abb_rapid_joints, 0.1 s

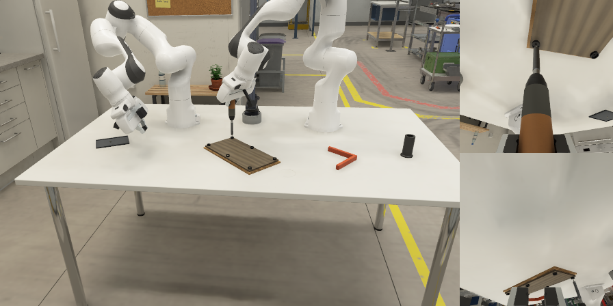R joints -108 55 79 147 -41 52 -77, 437 -420 877, -12 48 -87, -99 1 14, 14. L joints 35 -1 25 146 52 33 -109, 271 -65 947, -26 -39 -88, 82 -57 1, 30. Camera 1842 161 1439, -90 -14 -42, -14 99 -3
T_ROB_R: MoveAbsJ [-108.0,55.0,79.1,147.3,-40.8,51.7,-77.5], vmax, fine, tool0;
T_ROB_R: g_MoveTo 14.3;
T_ROB_L: MoveAbsJ [35.2,-0.5,24.7,145.6,52.3,33.2,-109.1], vmax, fine, tool0;
T_ROB_L: g_MoveTo 30.1;

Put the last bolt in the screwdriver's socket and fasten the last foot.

T_ROB_R: MoveAbsJ [-114.8,50.1,80.2,149.1,-44.3,51.1,-77.6], vmax, fine, tool0;
T_ROB_L: MoveAbsJ [35.2,-0.7,24.7,145.6,52.2,33.2,-109.1], vmax, fine, tool0;
T_ROB_L: g_MoveTo 0.0;
